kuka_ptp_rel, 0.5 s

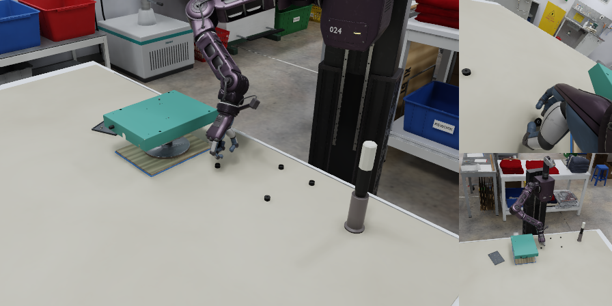R joints 68 57 -109 110 27 -51 106, 455 -196 44, -6 25 -97, 94 -31 -14, 16, tips 14 20 90, 14 59 92, 5 36 63, -8 34 56, -18 33 50. Torso joints 695. Base. Camera 1391 361 705, -74 -43 -51, -51 86 1

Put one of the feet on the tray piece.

PTP_REL {A1 -4.13, A2 -0.54, A3 -1.02, A4 -1.40, A5 -11.85, A6 -4.93, A7 0.20}
GRIP(16.0)
